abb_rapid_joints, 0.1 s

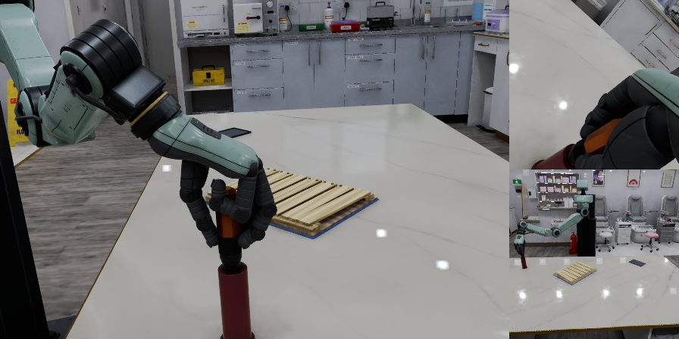R joints 44 55 61 30 -91 -52, 693 -433 164, 4 -4 -100, 97 24 3, 19, tips 20 36 148, 31 73 150, 9 76 150, -14 52 67. Torso joints 521. Base. Camera 870 -999 445, -23 92 -32, 97 22 -5
MoveAbsJ [43.9,55.4,60.5,30.4,-90.9,-51.5], vmax, fine, tool0;
g_MoveTo 19.4;
Set_thumb [20.4,35.9,148.3];
Set_index [31.1,72.7,149.6];
Set_middle [9.2,76.1,149.6];
Set_ring [-14.3,52.3,67.5];
Set_torso [521.1];
Set_base [0.0,0.0,0.0];

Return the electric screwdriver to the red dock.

MoveAbsJ [43.9,55.1,60.2,30.4,-90.4,-51.9], vmax, fine, tool0;
g_MoveTo 4.3;
Set_thumb [24.0,74.8,131.8];
Set_index [27.6,55.6,142.4];
Set_middle [7.2,55.1,138.6];
